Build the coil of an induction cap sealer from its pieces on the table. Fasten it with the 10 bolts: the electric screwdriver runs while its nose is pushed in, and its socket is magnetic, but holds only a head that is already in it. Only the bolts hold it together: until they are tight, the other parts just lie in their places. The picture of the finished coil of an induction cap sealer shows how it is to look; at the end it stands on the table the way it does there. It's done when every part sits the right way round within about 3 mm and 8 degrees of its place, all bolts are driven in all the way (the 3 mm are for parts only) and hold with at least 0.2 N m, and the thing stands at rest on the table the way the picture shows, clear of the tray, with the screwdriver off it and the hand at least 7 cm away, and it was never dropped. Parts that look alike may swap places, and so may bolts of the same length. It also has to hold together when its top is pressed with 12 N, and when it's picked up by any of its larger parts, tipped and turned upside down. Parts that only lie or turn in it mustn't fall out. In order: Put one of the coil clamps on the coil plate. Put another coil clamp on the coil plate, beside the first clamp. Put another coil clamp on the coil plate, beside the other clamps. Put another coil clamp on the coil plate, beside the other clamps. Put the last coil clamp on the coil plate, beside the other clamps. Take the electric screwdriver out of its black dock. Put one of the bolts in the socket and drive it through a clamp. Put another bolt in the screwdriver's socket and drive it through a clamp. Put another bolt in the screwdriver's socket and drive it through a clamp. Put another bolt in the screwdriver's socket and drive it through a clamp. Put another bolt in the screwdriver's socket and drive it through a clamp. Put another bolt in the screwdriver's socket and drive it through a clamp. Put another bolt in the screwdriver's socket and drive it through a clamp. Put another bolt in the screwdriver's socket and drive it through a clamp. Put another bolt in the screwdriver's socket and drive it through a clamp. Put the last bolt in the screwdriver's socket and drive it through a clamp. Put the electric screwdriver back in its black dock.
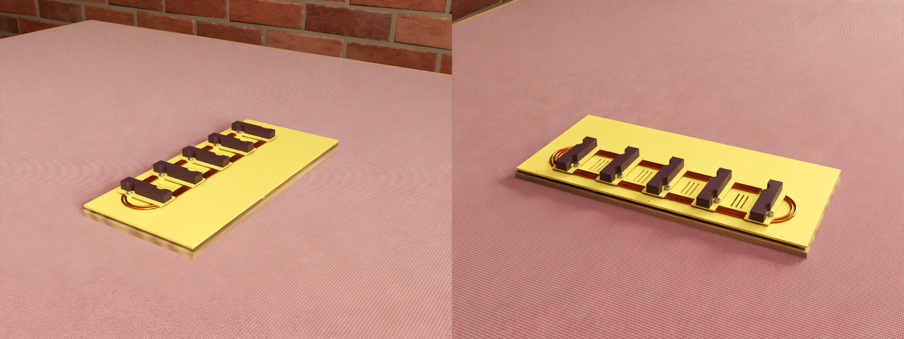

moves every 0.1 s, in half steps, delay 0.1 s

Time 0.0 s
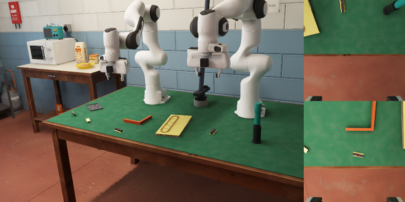C518 R440607694500600500584500446080e485519799 L561589604500600500584500446080e631520700

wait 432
R500510497500498500495 L500508506500500500497
R500528494500494500500 L504524518
R502546493500488500490 L506544533500500500491
R500554492500476500500 L510560543
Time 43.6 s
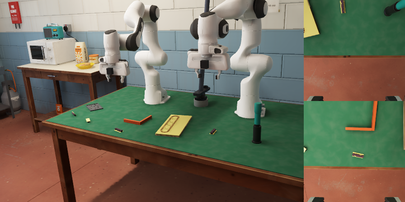C518 R440610693500600500586500448075e485519797 L562591606500600500584500447077e632519701

R502554490500468500495 L516572548500498500494
R502550490500466500500 L519580551
R500546492499466501496 L517582553500498500494
R497544491499466501500 L516582551500496500500
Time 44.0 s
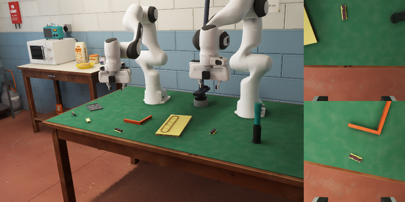C518 R440622691500600500596500471061e482521792 L565608617500600500585500447060e634518706

R496544490500466500496 L516578551499496501494
R497542489500464500500 L516580554500498500500
R499542490500464500496 L513582557500498500494
R499540490500466500500 L513582557500498500500
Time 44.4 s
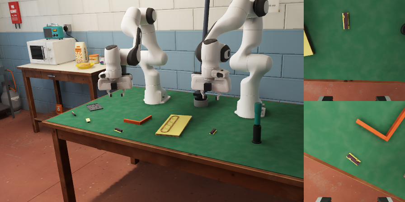C518 R440630689500600500600500494057e479523786 L568623627500600500586500449053e635518709

R496542490500466500496 L514580555500498500494
R499544490497466500500 L516582554500496500500
R500544492497466500496 L514584555500496500494
R499542490500466500500 L514582555
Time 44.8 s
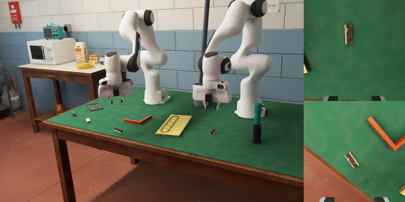C518 R439641687500600500597500524045e475526780 L571644641500600500588500452036e633518707

R496540490500466500495 L514582555500498500494
R497542491500466500500 L516580554
R500542492499466501496 L513578548
R500544492500464500500 L508572534
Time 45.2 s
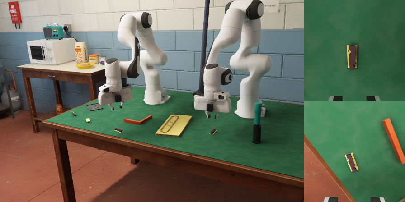C518 R439650684500600500587500549036e471530775 L575661652501600500588499453029e627520701

R499548490500466500494 L504564521
R497558489500468500500 L501552510
R497566489499476499497 L500536503500500500503
R497572491497488500500 L500518500
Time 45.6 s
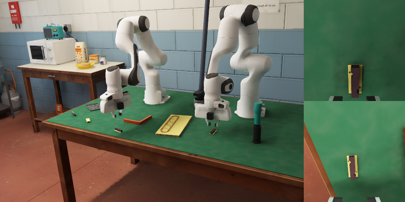C518 R439659682500600500573500568030e467535769 L575673656501600500588499453029e617526691

R500568494499496501500
R504556499 L501500499499500501495
R501536499
R501514499
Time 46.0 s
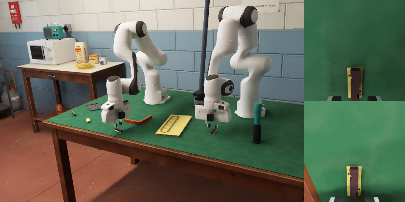C518 R439674681500600500569500572027e463543762 L575675656501600500588499453032e615527690

hold
hold
hold
hold
R500500500
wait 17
R500504500
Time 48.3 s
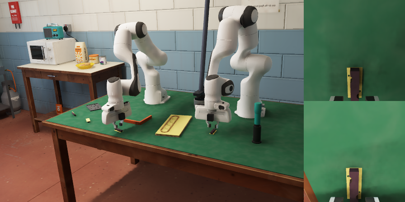C518 R439675681500600500569500572027e462544761 L575675656500600500588500453027e615527690

R499512501
R499520501
R497522500
R499520499
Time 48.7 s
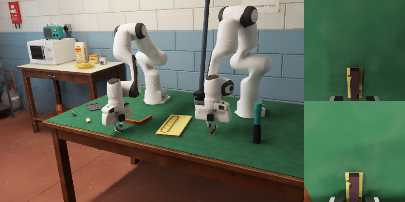C518 R439678681500600500569500572027e462545760 L575675656500600500588500453027e615527690

R499514501
R500508503
hold
hold
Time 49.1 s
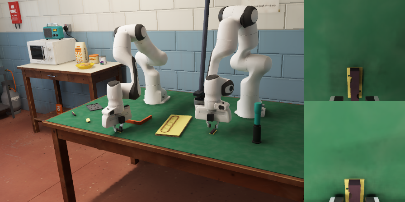C518 R438681681500600500569500572027e461547758 L575675656500600500588500453027e615527690

R500500500500500500473
hold
hold
hold
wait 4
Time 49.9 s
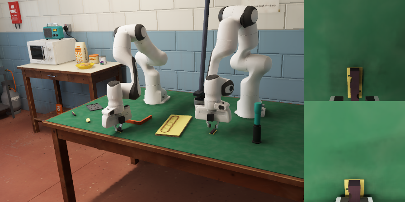C518 R438681682500600500569500572012e461547758 L575675656500600500588500453027e615527690

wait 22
R500498500
R501482499
R503460500
R514444497
R531442495
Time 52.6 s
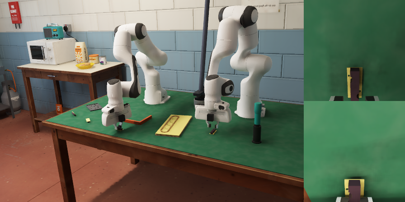C518 R439677681500600499569501572012e462544760 L575675656500600500588500453027e615527690

R557456484500494500500
R581476478501488499500
R594494476503482500500
R597496476500478500500
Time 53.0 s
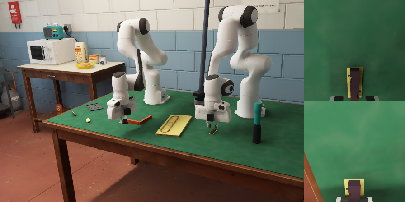C518 R450668679500600500566500575012e468539763 L575675656500600500588500453027e615527690

R599498479500478500500
R601496478500478500500
R602496477500478500500
R599498479500478500500
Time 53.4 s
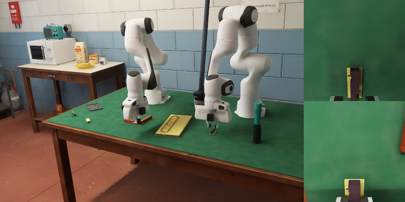C518 R472667674500600500553500585012e474539761 L575675656500600500588500453027e615527690

R598498481499478499500
R595498481499478499500
R589502481500482500500
R582508482500486500500
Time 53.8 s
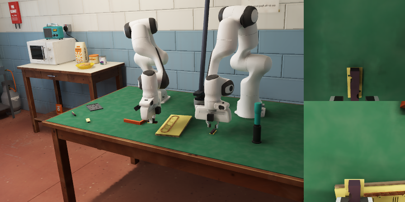C518 R493666669500600500539500592012e480540758 L575675656500600500588500453027e615527690

R561522486500492500500
R536538491
R517544495
R507538496
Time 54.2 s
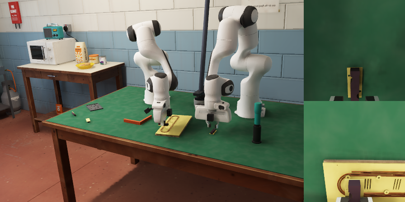C518 R506670667500600500532500595012e484545753 L575675656500600500588500453027e615527690

R504524496
R501510499
hold
hold
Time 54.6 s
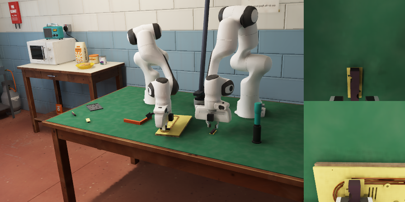C518 R507677666500600500532500595012e485549750 L575675656500600500588500453027e615527690

hold
R500500500
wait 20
R499502499499500499500
hold
R499504501
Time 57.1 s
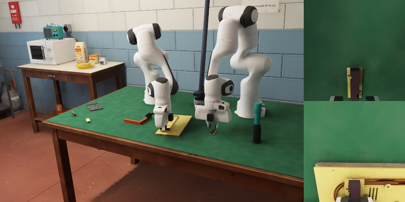C518 R507677666500600500532500595012e485549750 L575675656500600500588500453027e615527690

R500502500
R500502500
hold
hold
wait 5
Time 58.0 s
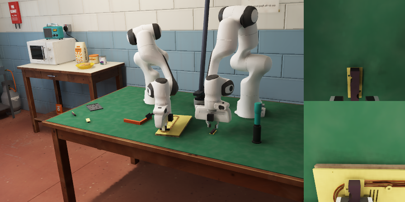C518 R507677666501600499532500595012e484549749 L575675656500600500588500453027e615527690

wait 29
R500500500500500500515
R500500500500500500512
hold
hold
R500498500 L499502501
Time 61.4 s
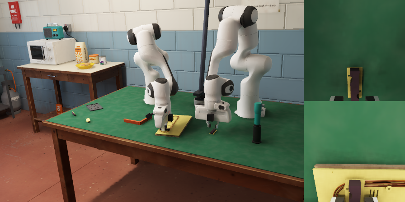C518 R507677666501600499532500595024e484549749 L575675656500600500588500453027e615527690

R500484497 L499512501
R500468497 L501522501
R500452500 L503526500
R501450504 L500524497
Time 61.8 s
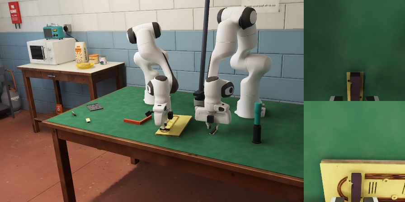C518 R507674665501600499532501595024e484547751 L575678657500600500588499453027e613529688

R501456501 L500516497
R499470501 L499506499
R500484500
hold
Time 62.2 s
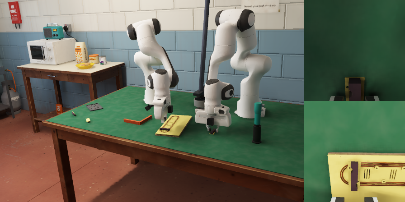C518 R507664666501600499532501595024e484542755 L575681656500600500588500453027e610531685

hold
L501500501500500500473
hold
L500500500
hold
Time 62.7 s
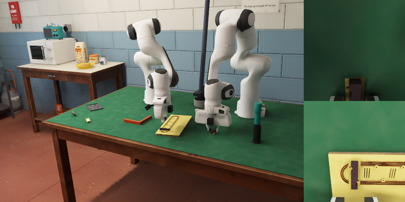C518 R507664666501600499532500595024e484542756 L575681656500600500588500453025e610531685

hold
hold
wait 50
R490500507500500500505 L500490500
R469502516500502500500 L500468500
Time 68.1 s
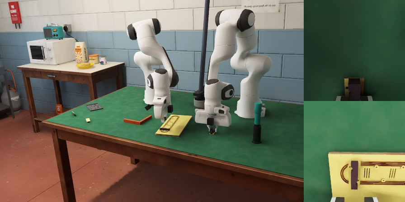C518 R507664666501600499532500595024e484542756 L575681656500600500588500453012e610531685

R444504526500508500506 L489448503
R424504534500516500500 L469436508503502500500
R419504537500526500503 L453444515501510499500
R423502535500532500500 L446466519500524500500
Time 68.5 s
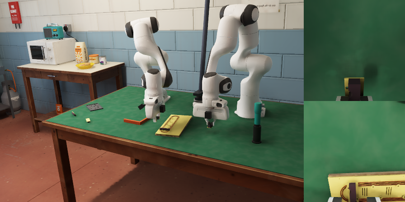C518 R494665672500600499540501591033e481539759 L571670657500600500588500452012e617525692

R431500533501536499503 L443488522500534500500
R437496530500538500500 L447498517501536501500
R443496530500538500500 L452498513501536501500
R448498530500536500500 L453498515501536501500
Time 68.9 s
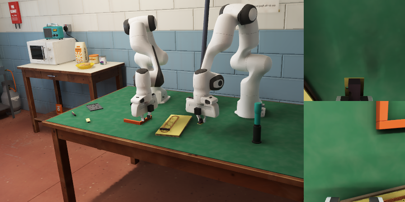C518 R480665679500600499564501577036e478535764 L560667661500600500573500432012e617525695

R450500529503536500505 L452498516500536500500
R450502529503536500500 L450500515500538500500
R451500527500536500500 L450500515499536501500
R450502529500536500500 L454498516499536501500
